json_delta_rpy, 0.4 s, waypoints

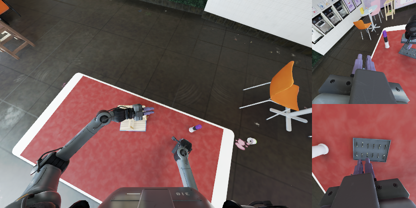R 208 -221 91, 0 -12 -99, -91 42 -5, 11. L 428 27 392, 26 -89 -37, -82 0 -57, 14. Base. Head 0 69. Camera 216 0 1050, 36 0 -93, 0 -100 0

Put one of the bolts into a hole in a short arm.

{"right": {"position": {"x": -33.0, "y": 10.3, "z": -43.4}, "rotation": {"roll": -4.5, "pitch": 5.3, "yaw": -14.2}}, "left": {"position": {"x": 5.5, "y": -8.5, "z": -7.0}, "rotation": {"roll": 0.0, "pitch": 0.1, "yaw": 0.1}, "grip": 0.26}, "base": {"forward": 0.1, "left": 0.0, "turn_left": 0.0}, "head": {"pan": 0.1, "tilt": 0.0}}
